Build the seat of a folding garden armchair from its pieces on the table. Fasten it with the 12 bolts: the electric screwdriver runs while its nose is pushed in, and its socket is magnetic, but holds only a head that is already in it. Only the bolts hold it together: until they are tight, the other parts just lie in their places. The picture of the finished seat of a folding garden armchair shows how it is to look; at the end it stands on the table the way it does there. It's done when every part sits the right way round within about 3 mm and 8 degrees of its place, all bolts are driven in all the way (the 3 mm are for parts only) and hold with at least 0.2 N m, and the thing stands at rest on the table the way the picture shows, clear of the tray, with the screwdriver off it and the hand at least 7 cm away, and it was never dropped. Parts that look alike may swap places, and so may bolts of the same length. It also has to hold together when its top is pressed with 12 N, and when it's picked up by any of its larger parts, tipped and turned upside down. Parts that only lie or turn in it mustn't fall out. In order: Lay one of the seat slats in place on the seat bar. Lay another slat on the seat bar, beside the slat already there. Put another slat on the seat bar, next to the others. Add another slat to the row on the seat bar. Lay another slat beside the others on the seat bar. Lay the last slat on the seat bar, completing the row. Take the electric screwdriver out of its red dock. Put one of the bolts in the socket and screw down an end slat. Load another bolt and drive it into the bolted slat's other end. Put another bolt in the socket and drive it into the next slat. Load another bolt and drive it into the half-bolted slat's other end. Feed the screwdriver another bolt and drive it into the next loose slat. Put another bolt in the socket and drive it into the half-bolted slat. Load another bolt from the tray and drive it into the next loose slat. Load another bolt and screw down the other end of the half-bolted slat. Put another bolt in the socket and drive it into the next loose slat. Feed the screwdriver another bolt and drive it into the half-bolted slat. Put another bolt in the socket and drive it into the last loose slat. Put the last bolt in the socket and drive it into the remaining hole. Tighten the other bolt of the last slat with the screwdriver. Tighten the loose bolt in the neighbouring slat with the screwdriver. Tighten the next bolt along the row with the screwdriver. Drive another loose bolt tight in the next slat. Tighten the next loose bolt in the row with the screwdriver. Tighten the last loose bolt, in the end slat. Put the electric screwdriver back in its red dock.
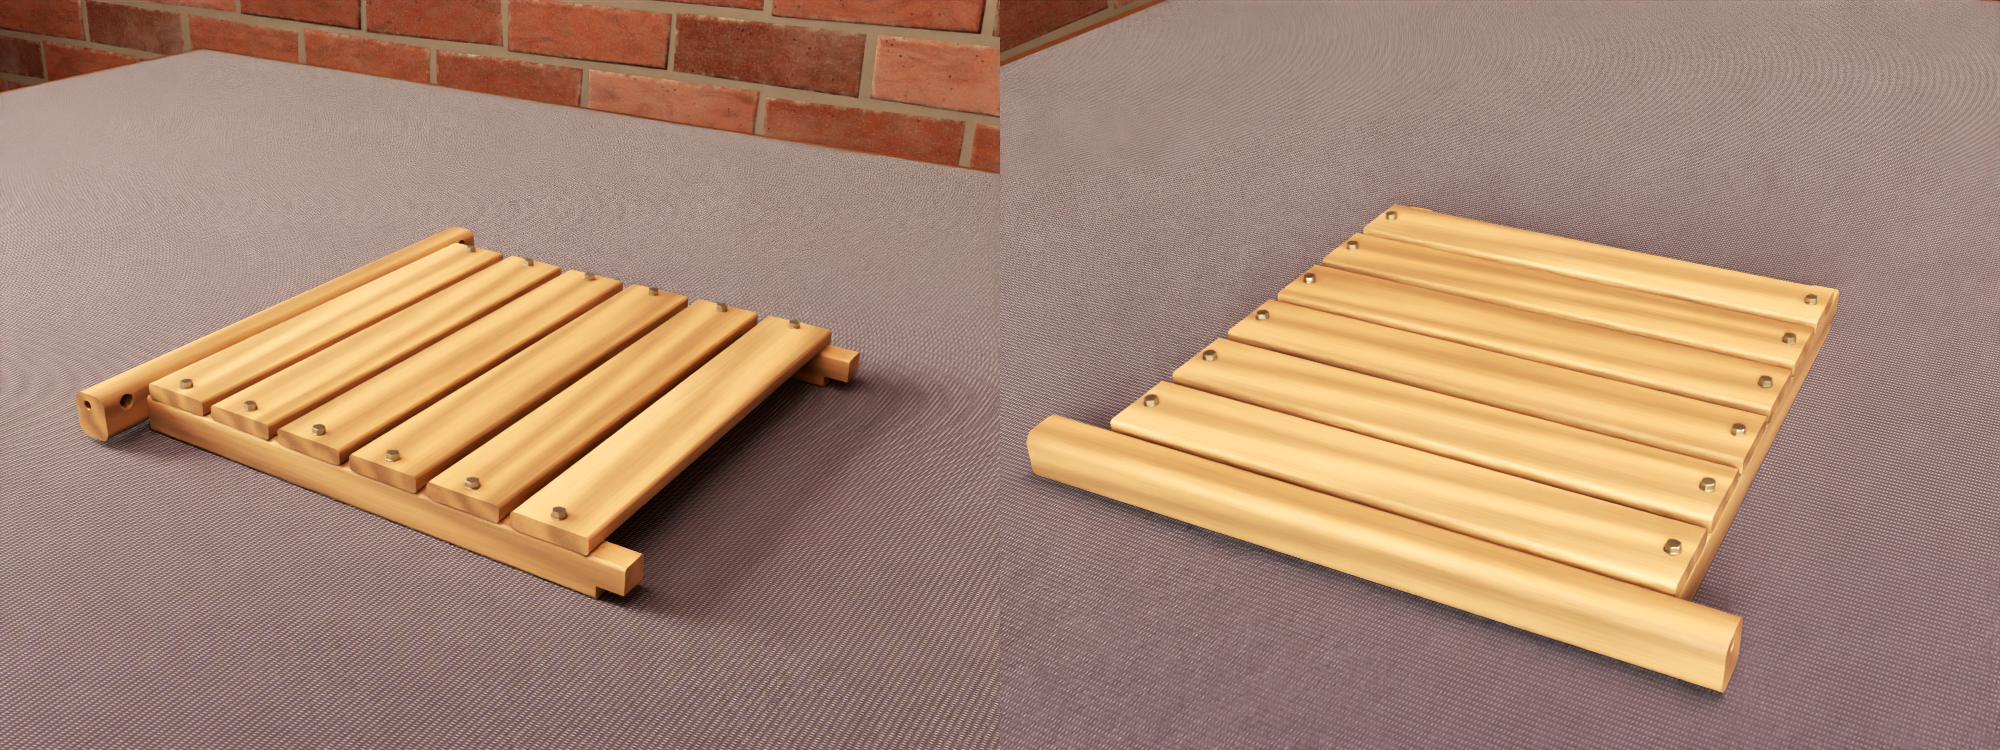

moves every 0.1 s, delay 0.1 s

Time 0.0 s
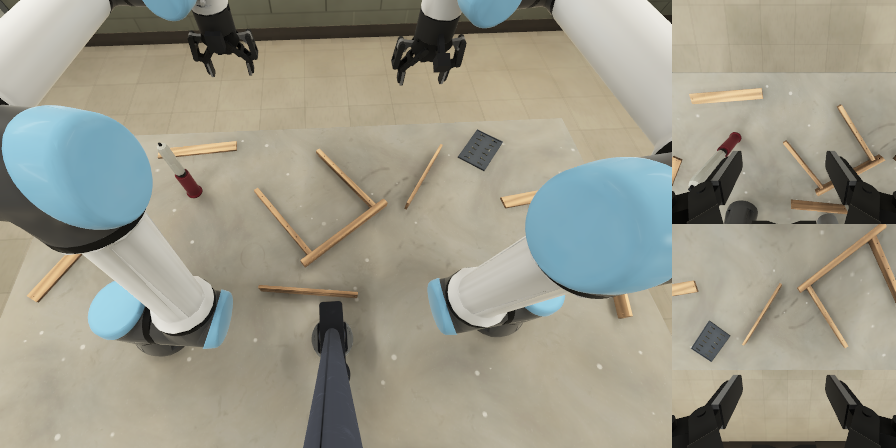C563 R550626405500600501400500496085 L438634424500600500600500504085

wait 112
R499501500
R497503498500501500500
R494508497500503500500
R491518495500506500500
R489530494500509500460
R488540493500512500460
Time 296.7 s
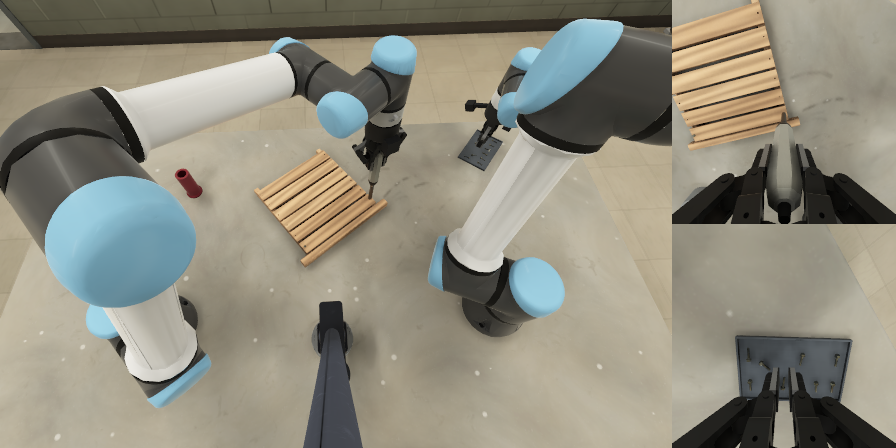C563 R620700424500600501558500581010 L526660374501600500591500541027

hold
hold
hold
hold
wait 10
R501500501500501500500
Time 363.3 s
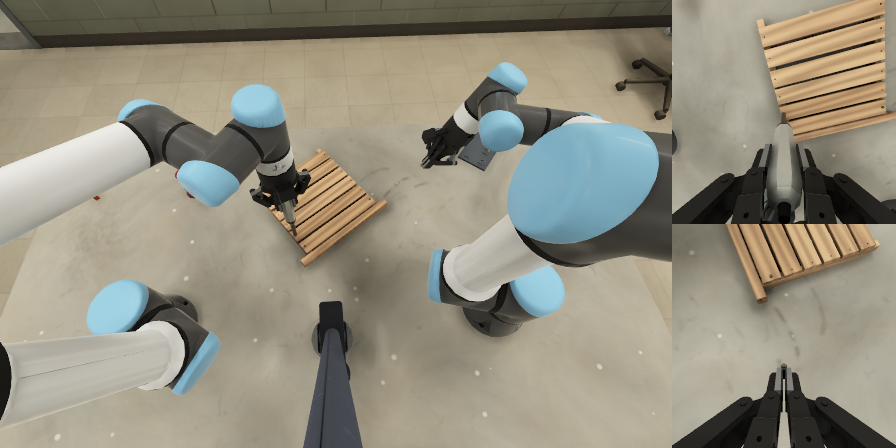C563 R564683389462592495472494596002 L471660345501600500591499541027

R457503475496496511500 L503501500
R457503474495496511500 L501501503
R457504474495497511500 L499501504
R457505475495497510500 L497501503
R456506475495497510500 L497501500
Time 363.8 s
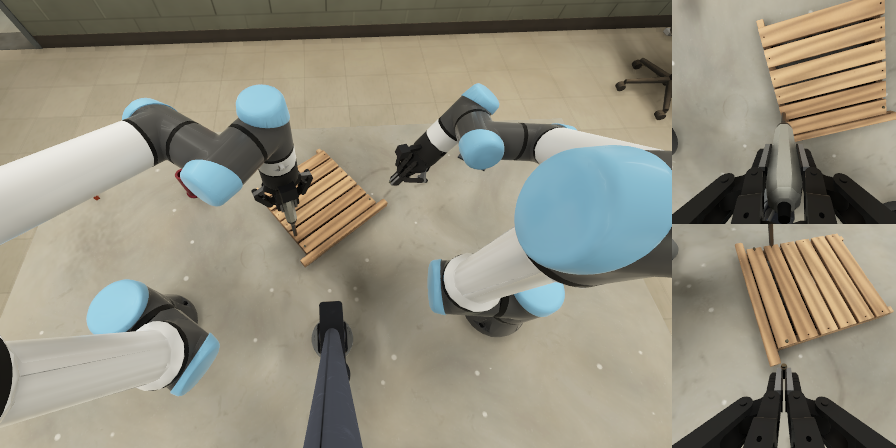C563 R540684376446583485466495594002 L472660345500600499591500541027

R457507476495497510500 L497501497
R458509476494497510500 L499501496
R458511476494497510500 L502501497
R461514477495497509500 L502502499
R465517479495498507500 L501502501
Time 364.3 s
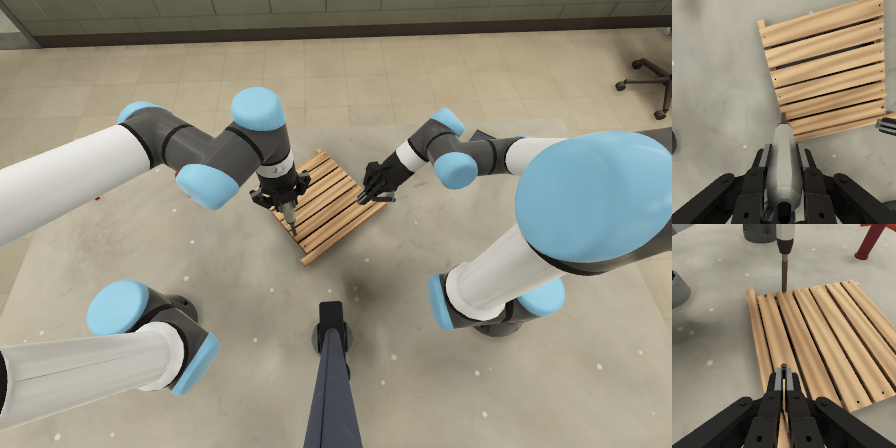C563 R516689363435571474461498592002 L472660345500600501591499541027

R473517484497499505500 L500502501
R483517490498500503500 L500503501
R491514495499500502500
R496511498 L500503500
R499508500 L500503500
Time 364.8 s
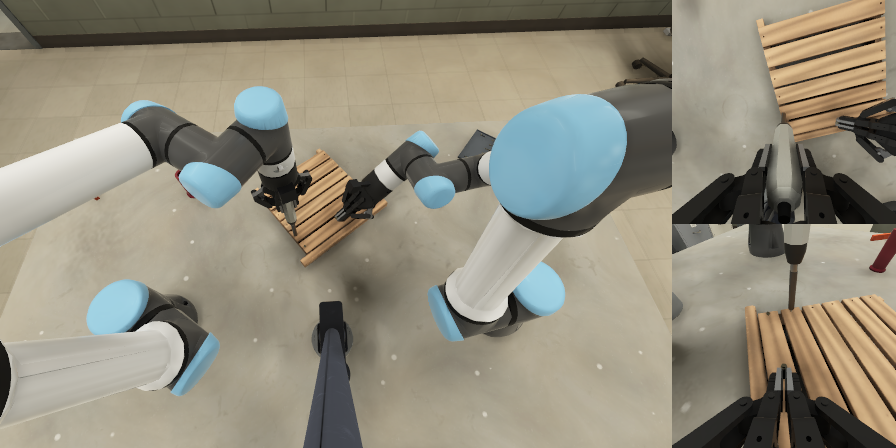C563 R504697356430564468458500591002 L472661345500600500591500541027

R500506501
R500504500
R501504500 L500503500
hold
hold
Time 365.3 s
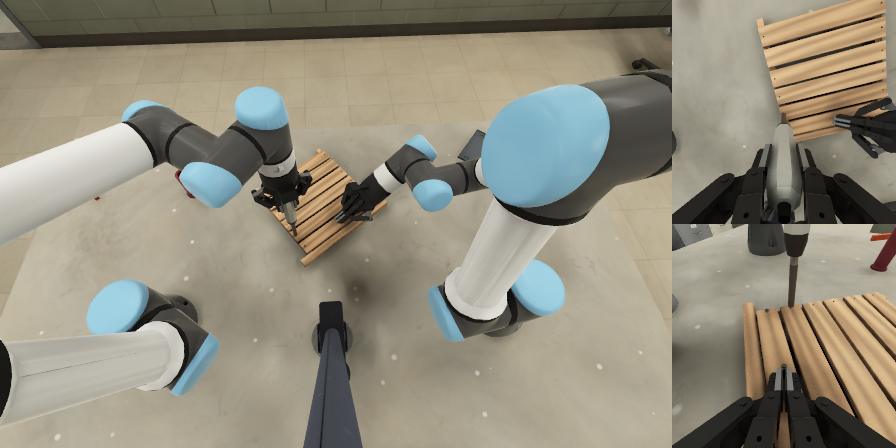C563 R503699356430564468458500591002 L472661345500600500591500541027

hold
L499503500
hold
L500503500
L500503500
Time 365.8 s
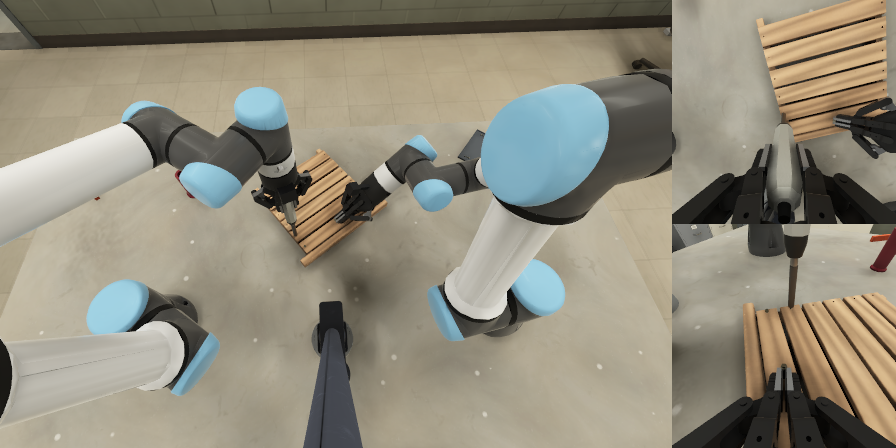C563 R503699356430563468458500591002 L472661345500600500591500541027

hold
hold
hold
hold
hold
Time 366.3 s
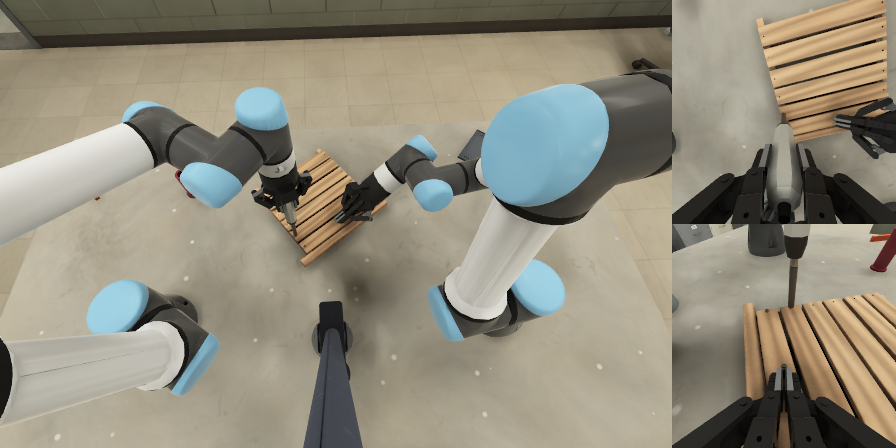C563 R503699356430563468458500591002 L472661345500600500591500541027

hold
hold
hold
hold
hold
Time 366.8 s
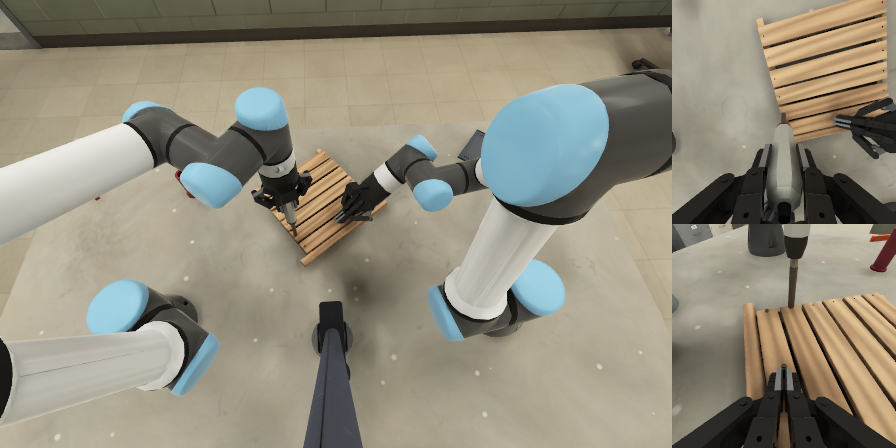C563 R503699356430563468458500591002 L472661345500600500591500541027

hold
hold
hold
hold
hold
